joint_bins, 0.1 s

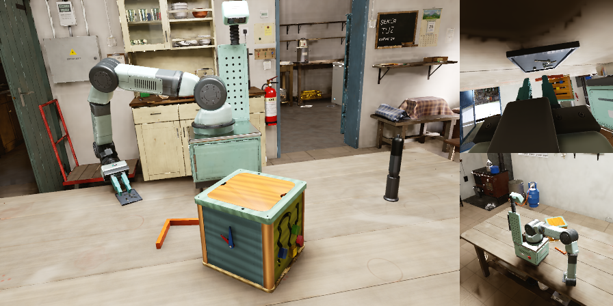R joints 98 71 -17 96 52 76 0, 1 -388 41, 74 37 -57, -46 89 -1, 24. Camera 1130 -139 536, -94 14 -33, 16 98 -6

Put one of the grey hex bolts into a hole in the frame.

128 128 128 128 128 128 128 65
